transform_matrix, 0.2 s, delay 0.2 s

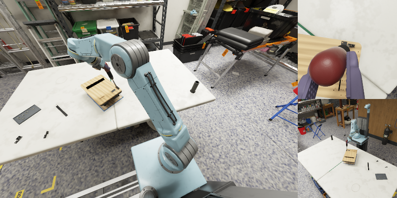R 628 222 294, 33 -44 -84, -66 -74 13, 33. Base. Camera 11 159 673, 59 -21 -78, -34 -94 0
matrix: 0.673 -0.664 0.327 0.628 -0.512 -0.737 -0.442 0.222 0.534 0.130 -0.836 0.294; gripper: 0.033
base: 0.000 0.000 0.000

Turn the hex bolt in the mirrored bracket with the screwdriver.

matrix: 0.676 -0.661 0.326 0.626 -0.525 -0.742 -0.416 0.217 0.517 0.110 -0.849 0.291; gripper: 0.025
